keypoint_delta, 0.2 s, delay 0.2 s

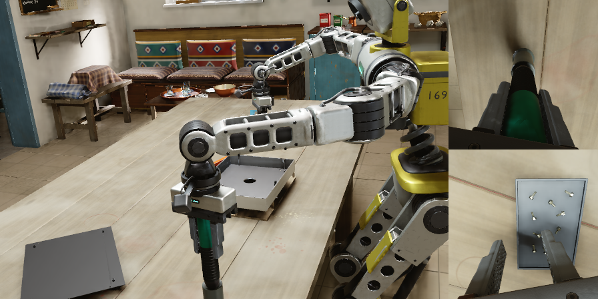R 104 574 1795, 0 100 -2, -19 2 98, 42. L -65 479 788, 0 100 -1, -84 1 53, 32. Base. Camera 647, -3 34 94, 100 7 0

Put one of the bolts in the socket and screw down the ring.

R502504501482499508517500492 L500501500526499483473500517 B500500500
